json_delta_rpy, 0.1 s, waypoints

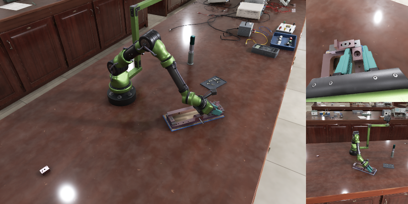R 535 120 806, 49 63 -61, 78 -62 0, 29. Camera 727 -774 1572, -42 65 -63, 85 53 -2

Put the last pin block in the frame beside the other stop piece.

{"arm": {"position": {"x": 1.1, "y": -3.9, "z": 17.0}, "rotation": {"roll": -0.8, "pitch": -0.4, "yaw": 0.4}}}
